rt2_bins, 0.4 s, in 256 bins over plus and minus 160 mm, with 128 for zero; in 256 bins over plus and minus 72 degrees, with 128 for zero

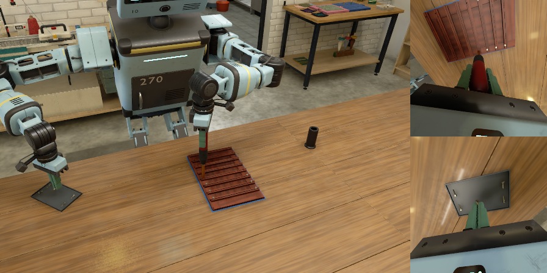R 371 -466 805, 1 1 -100, -74 -67 -2, 2. L 486 31 946, -1 0 -100, 87 -49 -1, 30. Base. Camera 1350 -306 1604, -76 30 -57, 36 93 1

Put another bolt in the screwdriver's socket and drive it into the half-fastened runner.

0 129 195 131 133 124 165 255 128 128 128 128 128 128 254 128 128 128
